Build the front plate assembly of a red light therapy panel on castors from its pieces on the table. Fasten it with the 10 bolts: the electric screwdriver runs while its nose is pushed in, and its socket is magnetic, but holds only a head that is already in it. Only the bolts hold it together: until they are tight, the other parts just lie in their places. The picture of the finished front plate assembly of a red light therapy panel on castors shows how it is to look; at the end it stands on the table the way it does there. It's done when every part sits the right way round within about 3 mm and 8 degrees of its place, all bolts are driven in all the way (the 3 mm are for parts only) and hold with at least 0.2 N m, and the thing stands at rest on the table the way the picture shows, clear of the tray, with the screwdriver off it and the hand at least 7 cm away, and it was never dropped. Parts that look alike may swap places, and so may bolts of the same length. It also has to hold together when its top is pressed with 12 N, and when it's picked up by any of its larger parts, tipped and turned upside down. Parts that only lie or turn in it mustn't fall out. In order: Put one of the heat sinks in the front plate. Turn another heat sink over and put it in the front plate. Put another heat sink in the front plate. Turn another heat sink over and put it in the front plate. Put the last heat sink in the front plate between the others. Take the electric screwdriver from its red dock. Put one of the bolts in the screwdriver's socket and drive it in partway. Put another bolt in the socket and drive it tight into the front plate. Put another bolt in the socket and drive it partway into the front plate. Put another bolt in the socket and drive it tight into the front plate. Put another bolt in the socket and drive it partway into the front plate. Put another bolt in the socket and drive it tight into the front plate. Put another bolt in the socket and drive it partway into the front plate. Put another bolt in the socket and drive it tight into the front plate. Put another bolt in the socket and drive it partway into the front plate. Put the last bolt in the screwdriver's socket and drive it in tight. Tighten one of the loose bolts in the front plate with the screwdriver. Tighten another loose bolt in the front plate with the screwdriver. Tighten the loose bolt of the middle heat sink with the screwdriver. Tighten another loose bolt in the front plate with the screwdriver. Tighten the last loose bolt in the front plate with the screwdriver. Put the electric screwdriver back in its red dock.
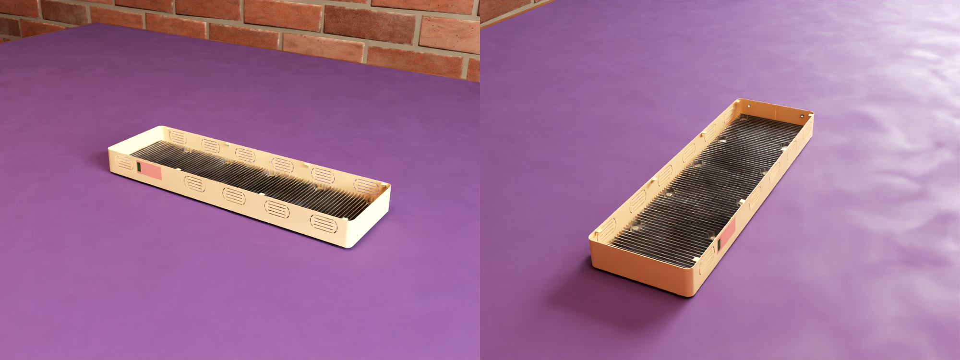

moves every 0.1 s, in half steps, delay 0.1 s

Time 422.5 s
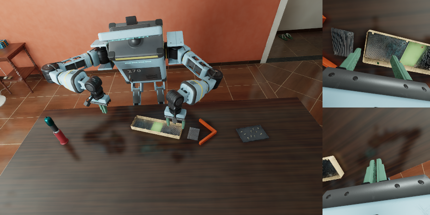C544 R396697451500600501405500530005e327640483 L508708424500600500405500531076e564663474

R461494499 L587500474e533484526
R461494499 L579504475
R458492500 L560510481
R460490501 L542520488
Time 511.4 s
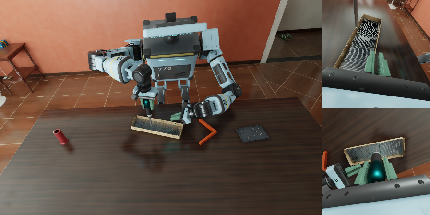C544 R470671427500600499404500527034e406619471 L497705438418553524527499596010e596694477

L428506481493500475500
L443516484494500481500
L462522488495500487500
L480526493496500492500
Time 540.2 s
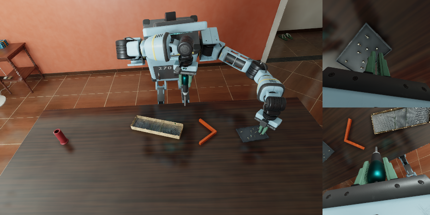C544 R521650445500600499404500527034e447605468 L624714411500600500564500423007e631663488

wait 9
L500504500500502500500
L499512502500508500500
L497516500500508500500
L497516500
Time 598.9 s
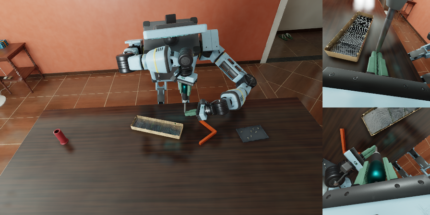C544 R521664445499600500413500549034e446620462 L521704445413543524527500596002e622687488

R498502499500428500500
R500502500500428500500
R500502500500426500500
R502502501500426500500
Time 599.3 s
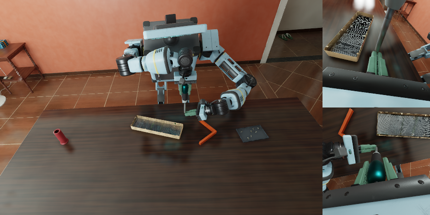C544 R520664444500600499400500496034e446623461 L521704445413543524527500596001e622687488

R501500498500428500500
R501500498500432500500
R500502500500450500500 L500498500
hold
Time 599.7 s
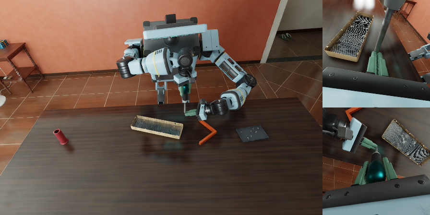C544 R521664444501600499415500447034e446625460 L521704445413543524527500596002e622687488

R499502502500524500500
R499500502500558500500
R500500500500570500500
R500502500502574501500e501484506
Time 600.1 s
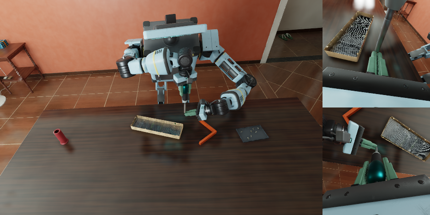C544 R521664444500600499405500467034e446625460 L521704445413543524527500596002e621687488

R500502500502574501500
R500500500500574500500
R499500502500572500500
R499502502500570500500
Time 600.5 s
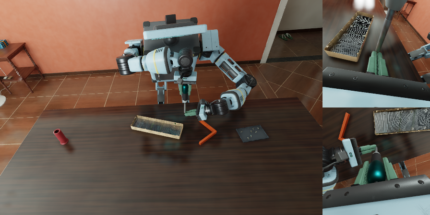C544 R521664444500600500403500523034e446622461 L521704445413543524527500596002e622687488

R500502500499560502500
R500500500499546502500
R499500502500518500500
R499500502500496500500
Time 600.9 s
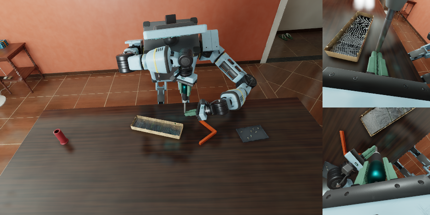C544 R521664445499600500419500559034e446620462 L521704445413543524527500596002e622687488

hold
R500500500
hold
hold
hold
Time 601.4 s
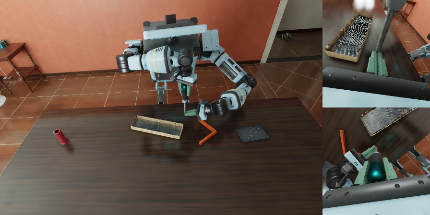C544 R520664445500600500418500557034e446620462 L521704445413543524527500596002e622687488

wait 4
R500496500500498500500
R500492500500492500500
R500488500500482500500
R500484500500474500500
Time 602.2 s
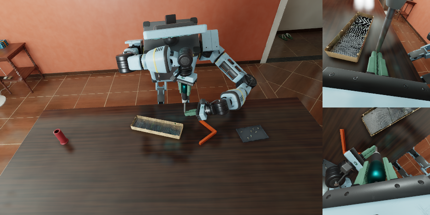C544 R520663445500600500415500553034e446620462 L521704445413542524527500596002e622687488

R502484501500468500500
R502486501500468500500
R500490500500474500500 L500502500
R500494497500482500500
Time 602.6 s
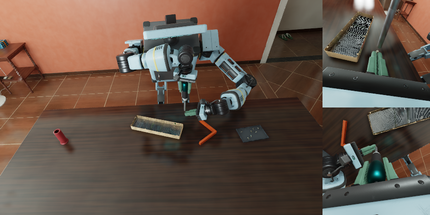C544 R520660445499600500405500532034e447620462 L521704445413542524527500596002e622687488

hold
hold
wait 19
R502498501500502500500
R502506501500526500500
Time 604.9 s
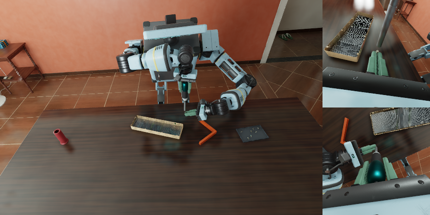C544 R520660444499600500404500527034e447620462 L521704445413542524527500596002e622687488

R502514501500556500500
R502514501500560500500
R500510500500546500500
R500506500500526500500
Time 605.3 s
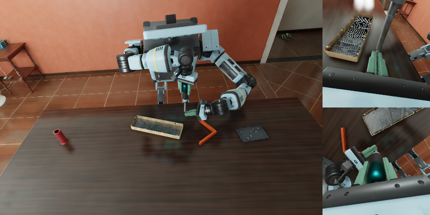C544 R521663444499600500417499556034e447620462 L521704445413542524527500596002e622687488

hold
R500502500500488500500
R500502500500470500500
R500500500500452500500
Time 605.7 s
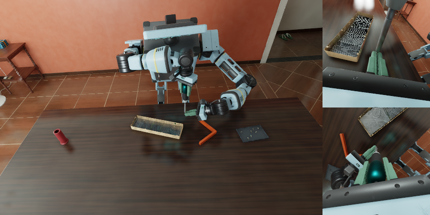C544 R521664444500600500422500562034e447620462 L521704445413542524527500596002e622687488

R500500500500436500500
R502500501500430500500
R502500501500428500500 L500498500
R502498501500426500500
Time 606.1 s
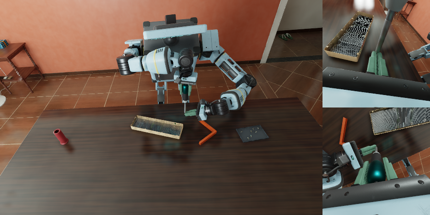C544 R521664444500600500402500522034e447622461 L521704445413543524527500596002e622687488

R500500500500426500500
R500500500500428500500
R500500500500430500500
R500500500498444499500
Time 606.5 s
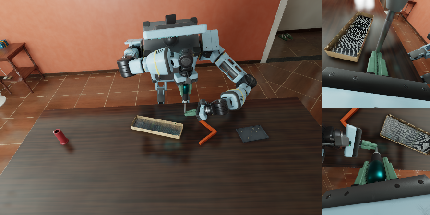C544 R521664444500600499406500467034e447625460 L521704445413543524527500596002e622687488

R502500501498464499500
R501498498500506500500
R501498498500548500500e499486504
R500498500498568499500
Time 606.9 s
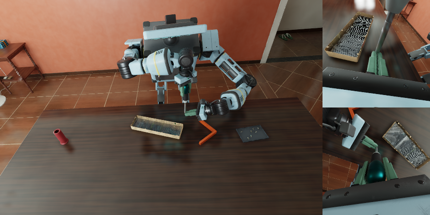C544 R521664444500600499416500446034e447626460 L521704445413542524527500596002e622687488

R500498500498572499500
R498498499498574499500
R498498499500574500500
R498498499500572500500
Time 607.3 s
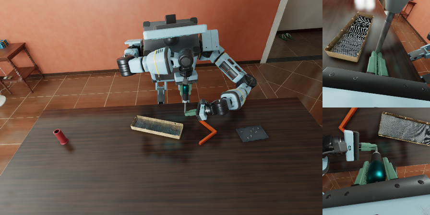C544 R521664444500600499400500497034e447623461 L521704445413542524527500596002e622687488

R500498500498572499500
R500498500497566500500
R500498500499554502500
R498498499500528500500
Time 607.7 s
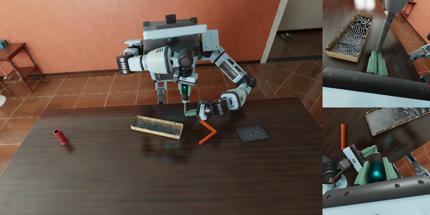C544 R521664444499600500412500548034e447621461 L521704445413542524527500596002e622687488

R498498499500502500500
R498496499
R500496500499496502500
hold
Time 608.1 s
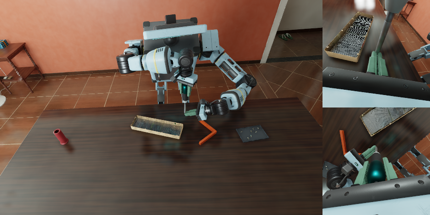C544 R521664444500600500418499557034e447620461 L521704445413542524527500596001e622687488

hold
R498498499
hold
hold
hold
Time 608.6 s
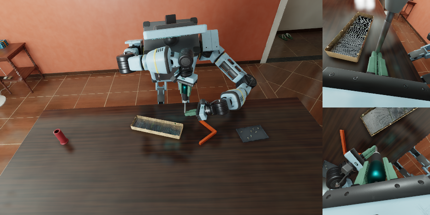C544 R521664444500600500417499556034e447620461 L521704445413542524527500596001e622687488

hold
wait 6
L499502502500500500515
L499502502500500500508
L500500500
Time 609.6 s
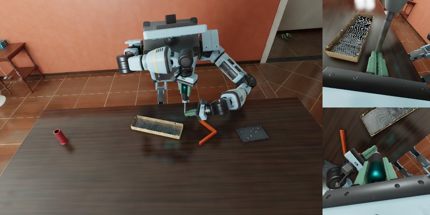C544 R521664444499600500417499556034e447620461 L521704445413542524527500596010e621687488

hold
hold
R502496501
R502492501
R499486502
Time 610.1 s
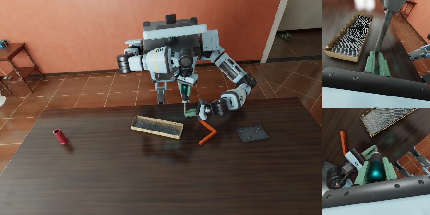C544 R521664444499600500417499556034e447620462 L521704445413542524527500596008e621687488

R499482502
R500484500
R502488501
R497492500
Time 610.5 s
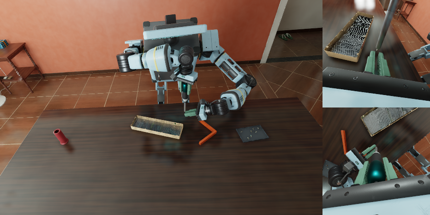C544 R521661444499600500417499556034e447619462 L521704445413542524527500596008e621687488

R491492499
R473494496501496498500
R457498494500494500500
R438504491500492500500 L490500497500500497500
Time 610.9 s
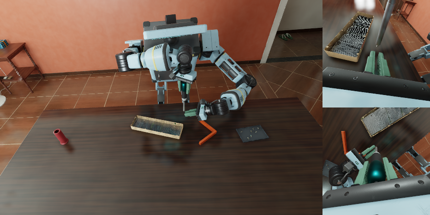C544 R518660444499600500417500555034e444618462 L521704445413542524527500596008e622687488

R423506485500488500500 L476500495499500494500
R412508482500486500500 L457502492499500492500e472490470
R408510481500486500500 L438504488496500488500
R405510482500488500500 L418506484496500485500
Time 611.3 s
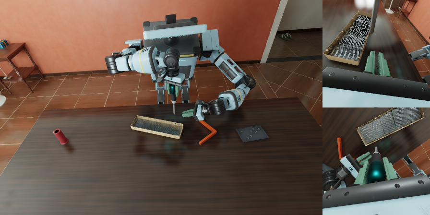C544 R502661441500600499412500548034e429621462 L516704444414546524527499596008e618686484

R402510482500488500500 L406506480494500484500
R406508480500486500500 L402504480494500481500
R409508480502486501500 L399504483494498481500
R412508482502488501500e436512528 L404506483496498482500
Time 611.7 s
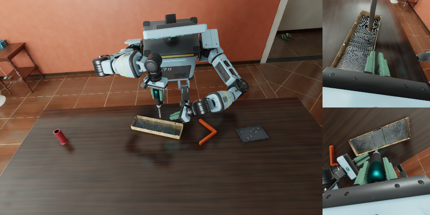C544 R481664437500600499408500539034e411625466 L496705440421557523527500596008e602683472

R413510485500488500500 L410508485496500482500
R423516487498488499500 L426512487494500484500
R436524489500490500500 L440518487495500489500
R456528493500494500500 L463526491497498493500
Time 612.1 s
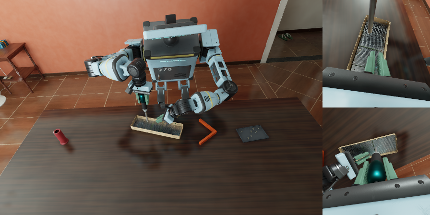C544 R462667433500600499405501530034e397629473 L476707437429568520527499596008e582678463

R476526495499496502500 L481530496498498496500
R490520497 L492526497
R496512499 L497516498
R498506499 L500508500
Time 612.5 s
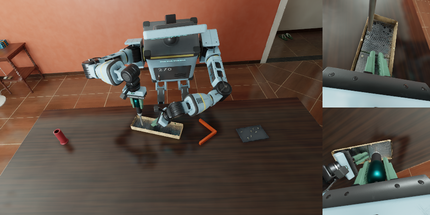C544 R455673432500600499404500526034e393633475 L471713435432571519527500596008e575679463

hold
R502498501
L500500500
hold
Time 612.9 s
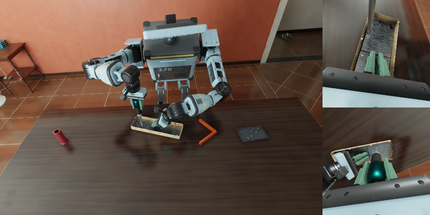C544 R455674432500600499404500527034e392634475 L471714435432570519527500596008e575679463

hold
hold
hold
hold
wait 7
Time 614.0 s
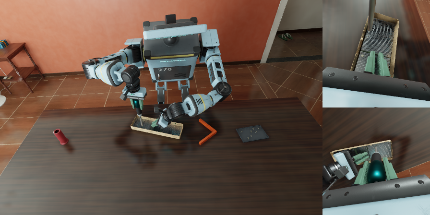C544 R455674432500600499404500527034e392634475 L471714435432570519527500596008e575680463

hold
hold
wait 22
R500500500
R498504499
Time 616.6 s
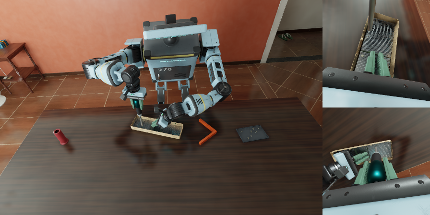C544 R455674432500600499404500527034e392634475 L471714435432570519527500596008e575680463

R497508498
R497510498
R498510499
R499510502
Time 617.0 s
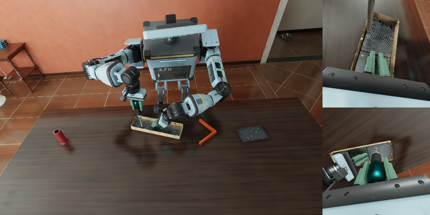C544 R455676431500600499404500527034e392635475 L471714435432570519527500596008e575680463

R499508502
R500508500
R498508499
R498508499
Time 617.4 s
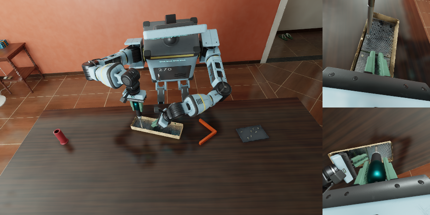C544 R454678431500600499404500527034e392636475 L471714435432570519527500596008e575680463

R500506500
R502504501
R502502501
R500502500
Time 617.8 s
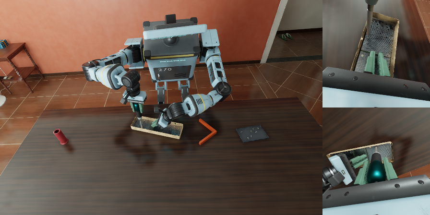C544 R454680431500600499404500527034e391637475 L471714435432570519527500596008e575680463

hold
R500500500
hold
R503500500
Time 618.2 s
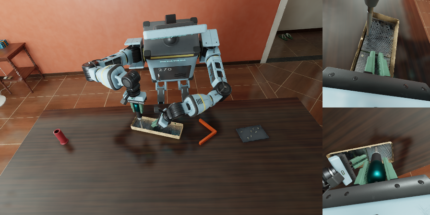C544 R454680431500600499404500527034e391637475 L471714435432570519527500596008e575680463

hold
hold
R501498498
hold
R503498500
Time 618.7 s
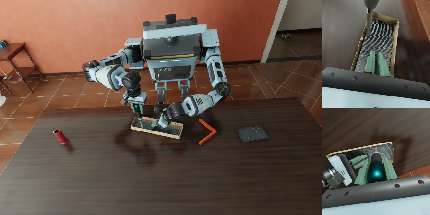C544 R455681431500600499404500527034e392637475 L471714435432570519527500596008e575680463

hold
R502500501
R500500500
R500500500
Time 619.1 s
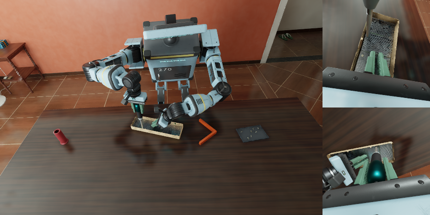C544 R455681431499600499404500527034e392637475 L471714435432570519527500596008e575680463

R500500500
R500500500
R500500500
R500500500
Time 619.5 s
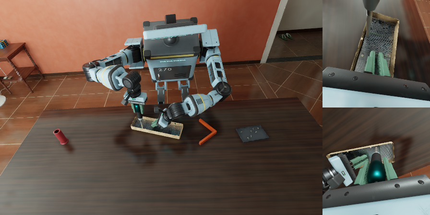C544 R455681431500600499404500527034e392637475 L471714435432570519527500596008e575680463

R500500500
hold
R500502500
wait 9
R500504500
R500506500
R500508500
R500510500
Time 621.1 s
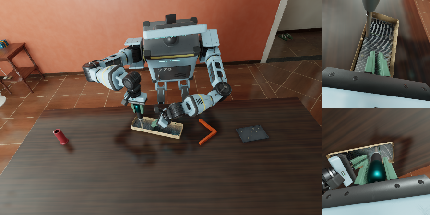C544 R455682431499600499404500527034e392637475 L471714435432570519527500596008e575680463

R500510500
hold
R500508500
hold
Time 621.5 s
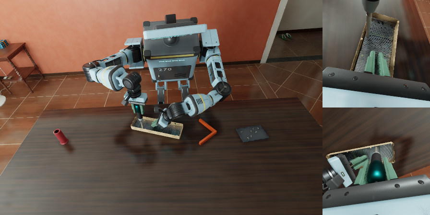C544 R455682431499600499404500527034e392638475 L471714435432570519527500596008e575680463

R500508500
hold
hold
hold
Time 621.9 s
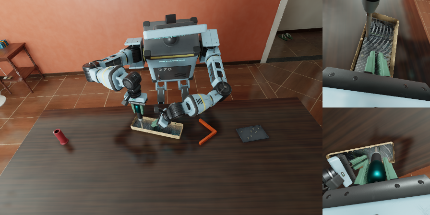C544 R455682431499600499404500527034e392638475 L471714435432570519527500596008e575680463

hold
hold
hold
hold
